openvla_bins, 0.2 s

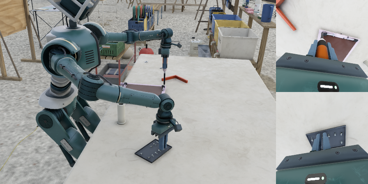R 107 233 1195, -1 91 41, -67 30 -68, 8. L 173 -168 1776, -1 91 41, -17 40 -90, 30. Base. Camera 738, 1 -91 -41

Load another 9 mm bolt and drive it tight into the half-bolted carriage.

128 128 128 128 128 128 21 128 130 128 128 128 128 0 128 128 128
